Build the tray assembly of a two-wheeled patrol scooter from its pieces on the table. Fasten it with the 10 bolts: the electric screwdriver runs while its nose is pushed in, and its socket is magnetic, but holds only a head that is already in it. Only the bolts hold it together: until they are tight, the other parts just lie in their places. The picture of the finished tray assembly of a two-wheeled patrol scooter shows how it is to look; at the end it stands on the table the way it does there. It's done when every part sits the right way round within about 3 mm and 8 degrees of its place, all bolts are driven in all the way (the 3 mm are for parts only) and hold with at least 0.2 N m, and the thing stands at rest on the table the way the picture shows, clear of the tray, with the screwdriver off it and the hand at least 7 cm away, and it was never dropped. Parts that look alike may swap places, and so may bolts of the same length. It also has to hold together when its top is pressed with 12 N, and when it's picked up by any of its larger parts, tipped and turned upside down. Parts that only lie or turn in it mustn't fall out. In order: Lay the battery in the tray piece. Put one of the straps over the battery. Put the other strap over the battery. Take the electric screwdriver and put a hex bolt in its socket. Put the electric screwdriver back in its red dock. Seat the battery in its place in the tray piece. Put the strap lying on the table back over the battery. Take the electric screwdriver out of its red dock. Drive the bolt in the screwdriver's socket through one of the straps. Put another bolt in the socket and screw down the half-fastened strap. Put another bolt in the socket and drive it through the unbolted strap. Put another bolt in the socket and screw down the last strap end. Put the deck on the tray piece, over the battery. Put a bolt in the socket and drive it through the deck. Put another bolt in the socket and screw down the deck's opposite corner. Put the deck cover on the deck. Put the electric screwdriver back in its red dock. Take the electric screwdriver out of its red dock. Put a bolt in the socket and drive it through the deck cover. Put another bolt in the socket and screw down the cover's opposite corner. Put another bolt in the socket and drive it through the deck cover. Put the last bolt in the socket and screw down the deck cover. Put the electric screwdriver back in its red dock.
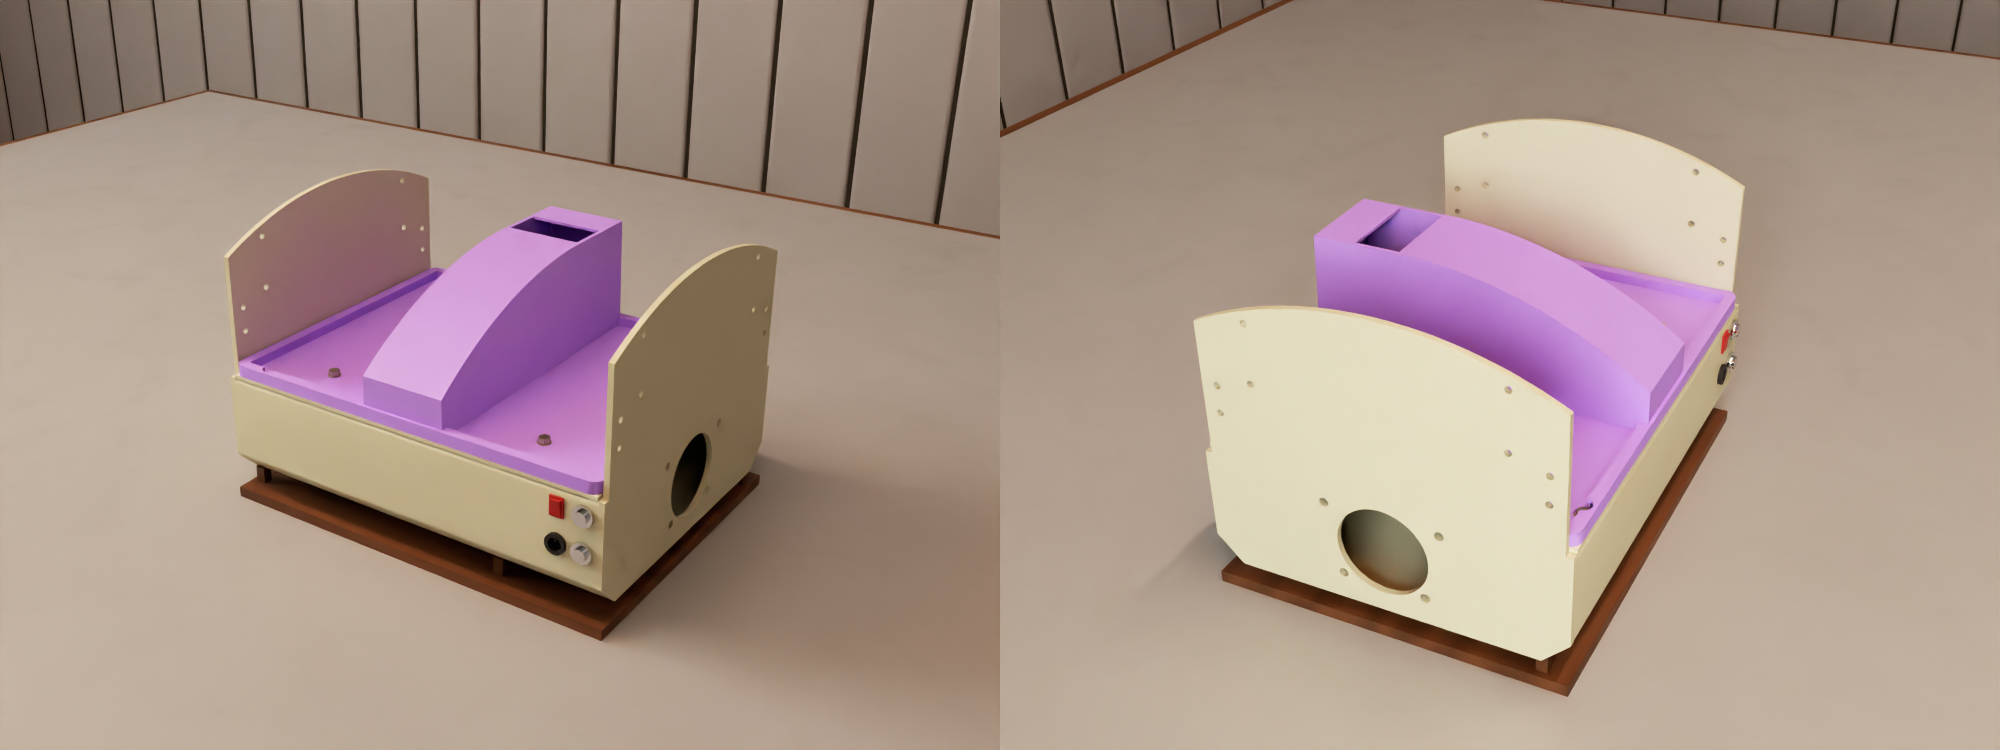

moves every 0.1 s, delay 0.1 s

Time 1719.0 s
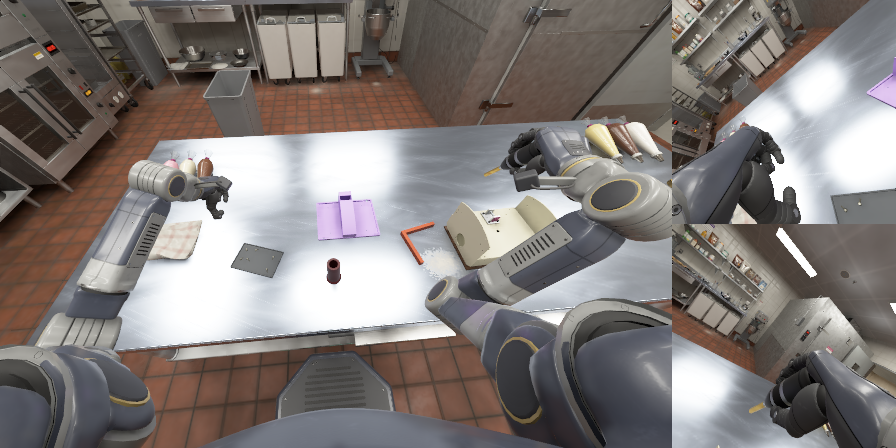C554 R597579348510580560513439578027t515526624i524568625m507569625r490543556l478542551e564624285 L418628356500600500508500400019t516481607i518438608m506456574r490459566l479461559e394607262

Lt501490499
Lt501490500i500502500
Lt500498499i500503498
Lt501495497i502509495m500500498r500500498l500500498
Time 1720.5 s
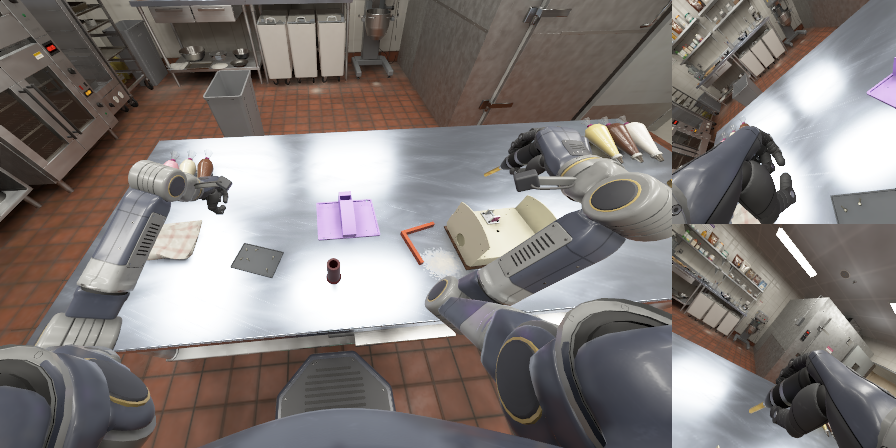C554 R597579348510580560513439578027t515526624i524568625m507569625r490543556l478542551e564624285 L418628356500600500508500400003t518466607i518440608m506456574r490460566l479461560e394607262

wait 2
L500505497501504499500
L499514495501511498500
L499525493501518496500
L500534492501524495500
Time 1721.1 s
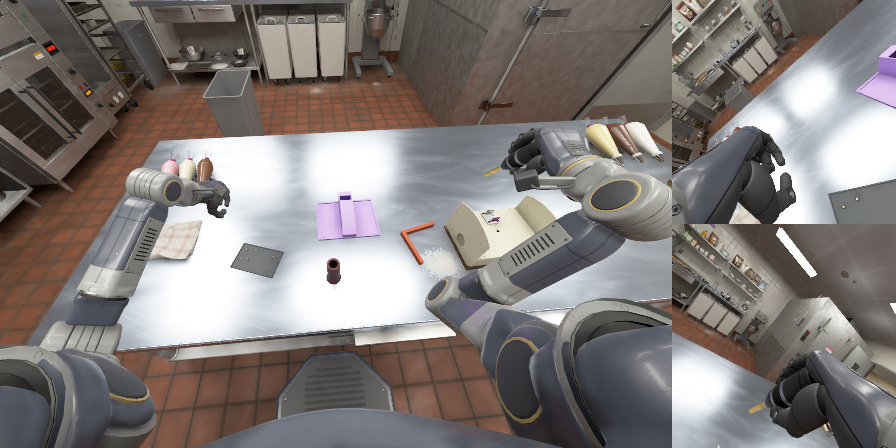C554 R597579348510580560513439578027t515526624i524568625m507569625r490543556l478542551e564624285 L418635355504600501491501400003t518466607i518440608m506456574r490459566l479461560e395610257

L500538491500527494500
L500538489500528494500
L501538489500528494500
L502539489499528494500
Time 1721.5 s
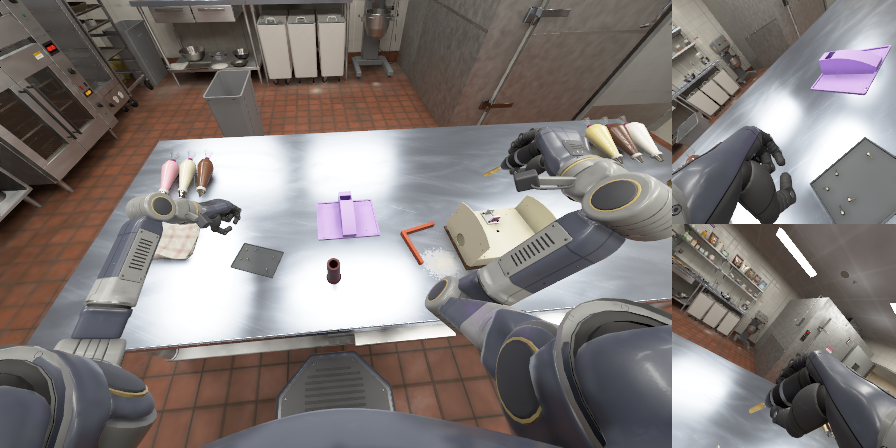C554 R597579348510580560513439578027t515526624i524568625m507569625r490543556l478542551e564624285 L419652351512599497452503413003t518466607i518440608m506456574r490459566l479461560e397614254

Rt503531488 L503534491498525495500
L503526494499520496500
L501515497500513498500
L500505498
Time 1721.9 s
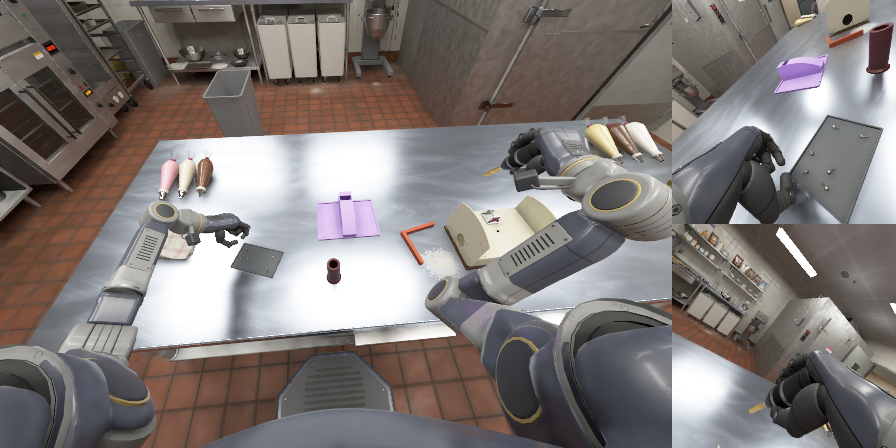C554 R597579348510580560513440579027t514526624i524568625m507569625r490543556l478542551e564624285 L420664348517598491428506431003t518466607i518440608m506456574r490460566l479461560e399613260

L500500498500501500500
L500499498
hold
Rm498486494
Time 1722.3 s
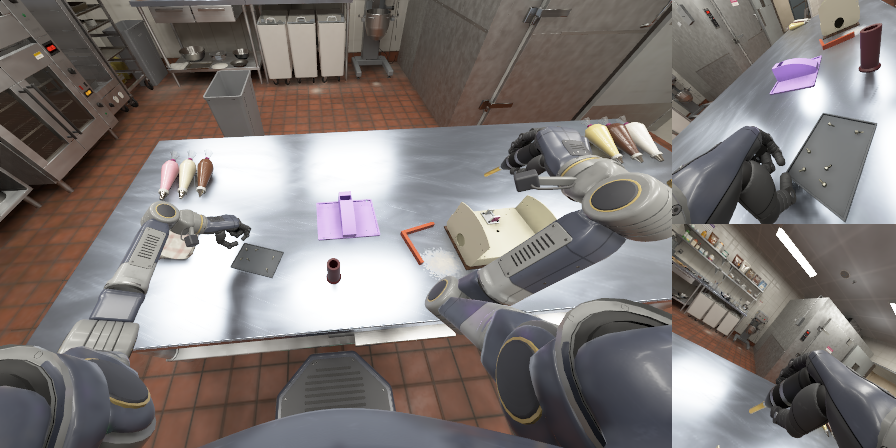C554 R597579348510580560513439578027t514526624i524568625m507569625r490543556l478542551e564624285 L420665348517598490427506432003t518466607i518440608m506456574r490460566l479461560e399613261

hold
hold
hold
hold
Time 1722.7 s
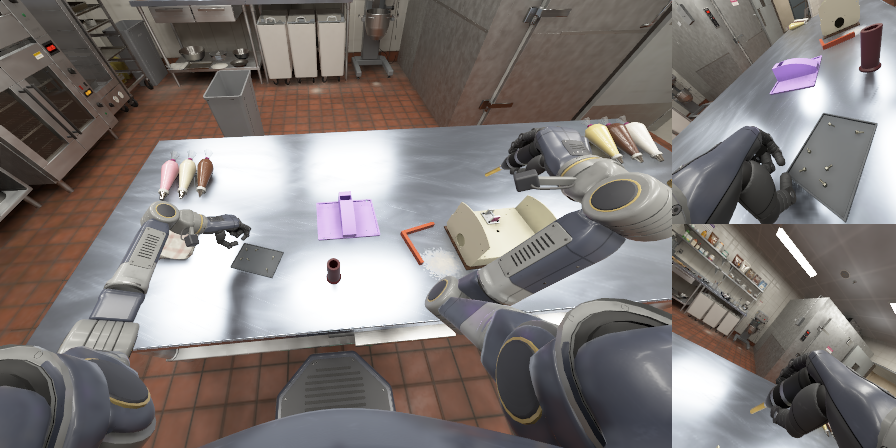C554 R597579348510580560513439578027t514526624i524568625m505569625r490543556l478542551e564624285 L420664348517598490427506432003t518466607i518440608m506456574r490459566l479461560e399613261

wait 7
Rm501486495
hold
hold
hold
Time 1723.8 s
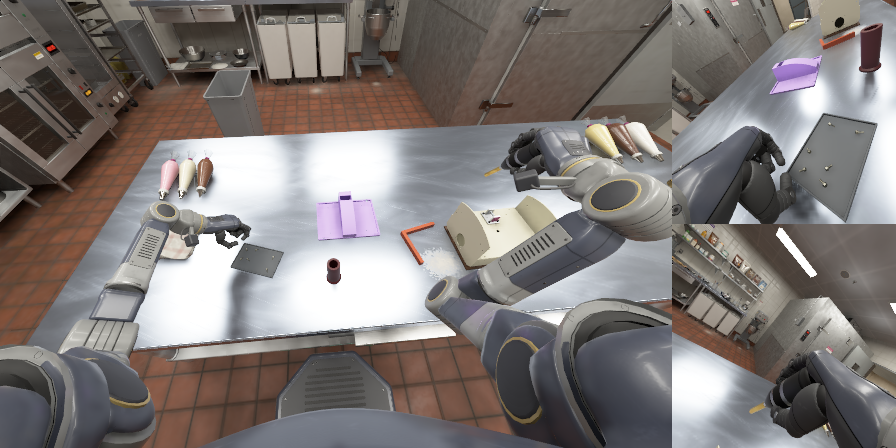C554 R597579348510580560513439578027t514526624i524568625m507569625r490543556l478542551e564624285 L420664348517598490427506432003t518466607i518440608m506456574r490460566l479461560e399613261

hold
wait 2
L502502497500497500500e499501496
L505505494500493500500
L507508492500491500500
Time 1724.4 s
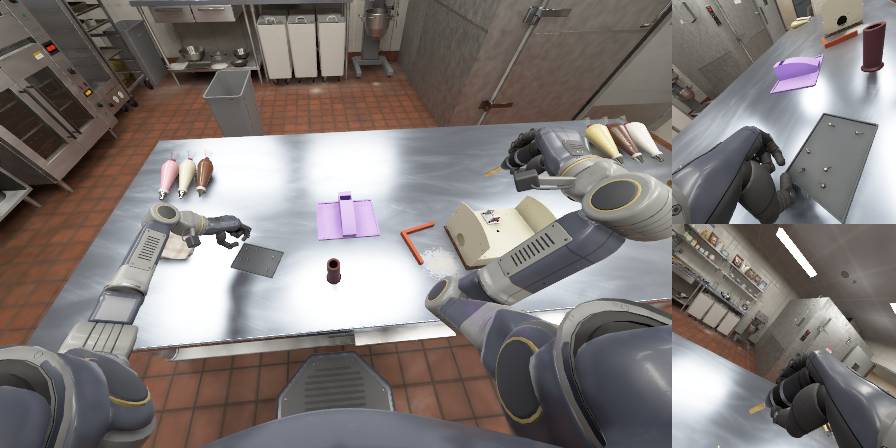C554 R597579348510580560513440579027t514526624i524568625m507569625r490543556l478542551e564624285 L421666347517598491431506428003t518466607i518440608m506456574r490460566l479461560e399614258

L508511492500490501500
L506512495500493501500
L503510498500497500500t500502500i500498500
L500508499
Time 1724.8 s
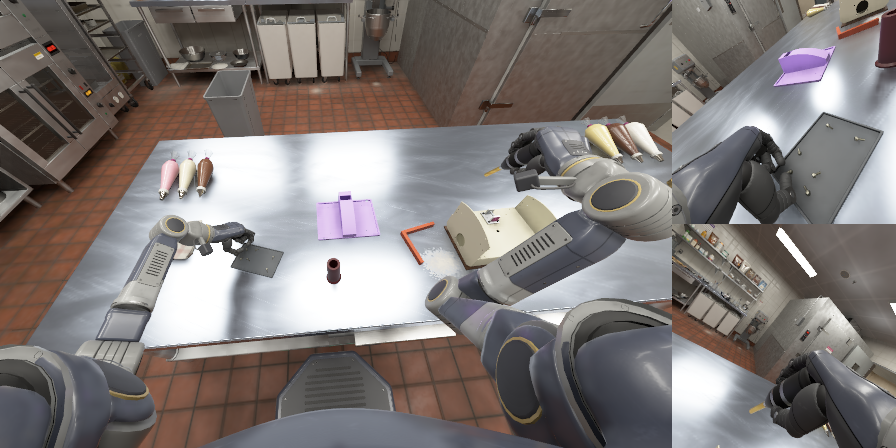C554 R597579348510580560513439578027t514526624i524568625m507569625r490543556l478542551e564624285 L423671345517598493439505421004t518467606i518439608m506456574r490460566l479461560e402618254

L500506499
hold
Lt499500500
Li499499501
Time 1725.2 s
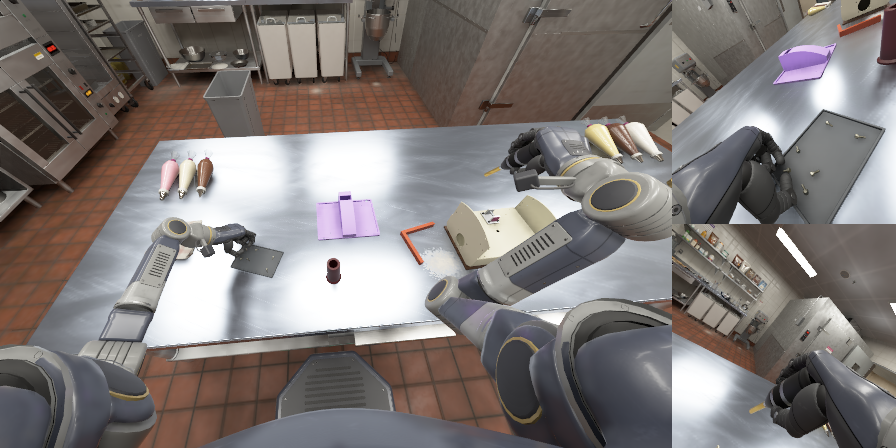C554 R597579348510580560513439578027t514526624i524568625m507569625r490543556l478542551e564624285 L423672345518598493439505421005t518468606i518439607m506456574r490460566l479461560e402619254

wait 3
Lt500499500i500500501
Lt500495500i500504501
hold
Li501504500
Li501505500
hold
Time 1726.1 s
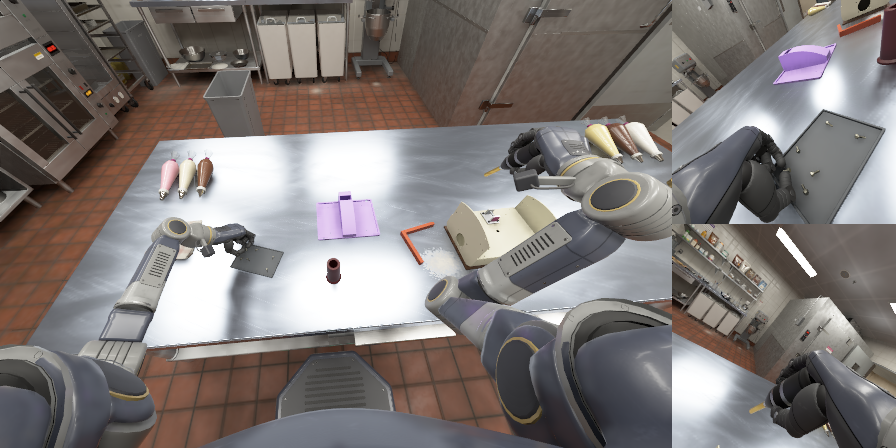C554 R597579348510580560513439578027t514526624i524568625m507569625r490543556l478542551e564624285 L423672345518598493439505421000t518464606i519443608m506456574r490459566l479461560e402619254

Lt499503500i500504500
Lt500500499i500501500
Lt500497498i500503498m500500498r500500498l500500498
Lm500500497r500500497l501500497
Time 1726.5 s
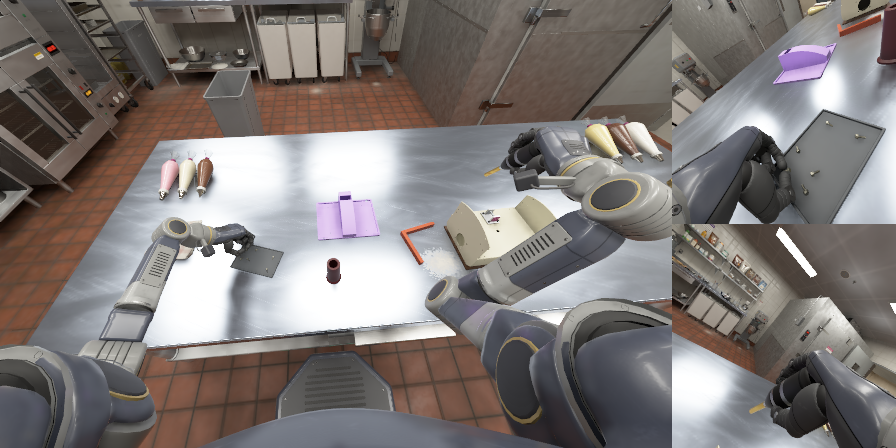C554 R597579348510580560513439578027t514526624i524568625m507569625r490543556l478542551e564624285 L423672345517598493439505421000t518464606i519447608m506456574r490460566l479461560e402619254

Lt500497499m500500497
Li500502500m500500497r500500497l501499497
Lt500498500m500500497r500500497
Lm500500497l500500498
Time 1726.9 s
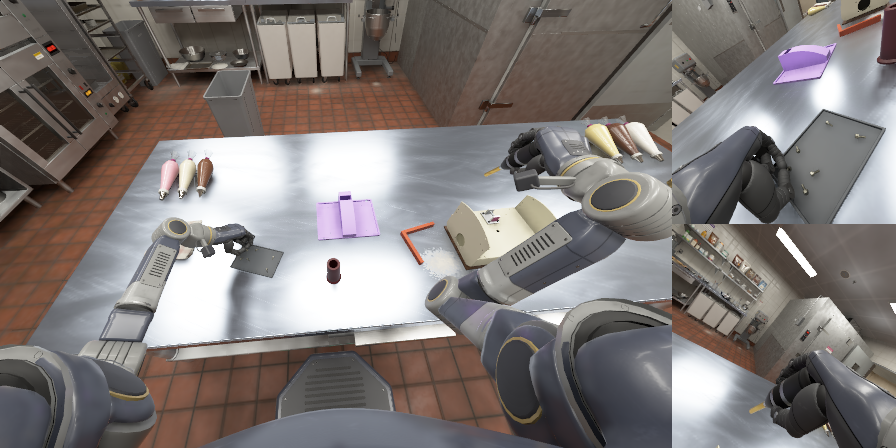C554 R597579348510580560513439578027t514526624i524568625m507569625r490543556l478542551e564624285 L423672345518598493439505421000t518462605i519448606m506456570r490460562l479460556e402619254

Lm500500497r500500497l500500498
Li500502499m500500497
Lm500500497r500499498l500499498
Lm500499498
